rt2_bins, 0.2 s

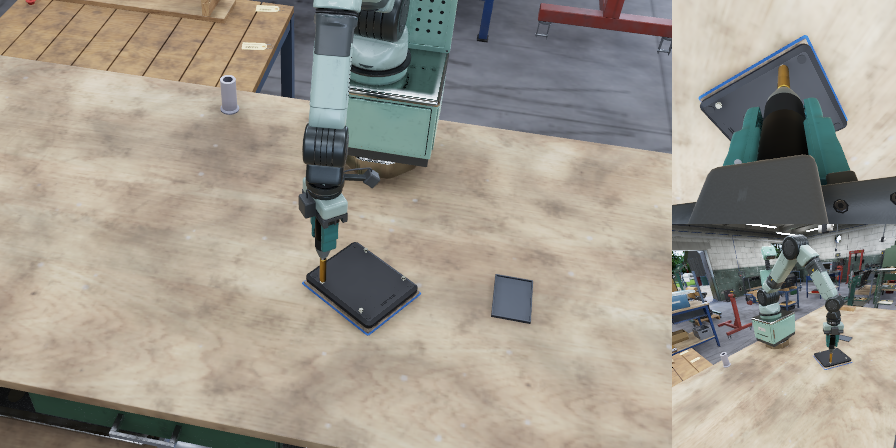R 469 -40 155, -1 1 -100, -79 -61 0, 33. Camera 1547 169 1249, -71 -12 -69, -20 98 3

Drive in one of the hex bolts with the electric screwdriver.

0 128 127 128 128 128 128 254
